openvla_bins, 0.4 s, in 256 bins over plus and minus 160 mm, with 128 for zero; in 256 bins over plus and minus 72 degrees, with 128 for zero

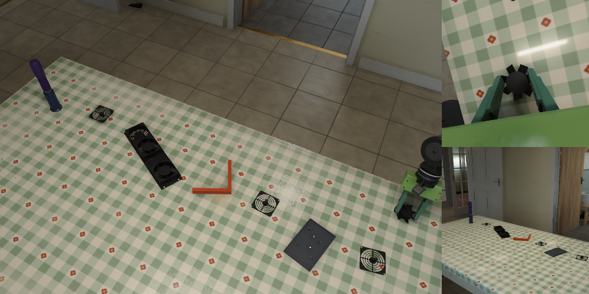R 594 215 1192, -20 86 47, -88 -36 29, 47. Base. Camera 1084, 0 -63 -78

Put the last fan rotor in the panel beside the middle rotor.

128 128 128 128 128 128 4 128 128 128
